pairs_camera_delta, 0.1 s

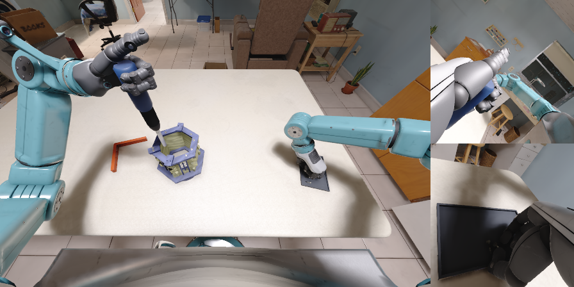R 353 106 565, 13 49 86, 55 69 -48, 3, tips 18 34 106, 19 60 108, 6 44 74. L -117 -78 216, 64 62 -46, -77 52 -37, 0, tips 66 -95 80, 22 -46 80, 5 -40 76. Base. Head 0 55. Camera 524, 0 -57 -82

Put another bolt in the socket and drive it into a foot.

R: position x=+2 y=+3 z=-1 rotation rx=-0.1 ry=+0.0 rz=+0.0 grip=-1 thumb thumb_x=+0 thumb_y=+0 thumb_z=+0 middle middle_x=+0 middle_y=+0 middle_z=+0 | L: position x=+0 y=+0 z=+0 rotation rx=+0.3 ry=-0.2 rz=+0.1 thumb thumb_x=-2 thumb_y=-1 thumb_z=+0 index index_x=+0 index_y=+0 index_z=-4 middle middle_x=+0 middle_y=-1 middle_z=-5
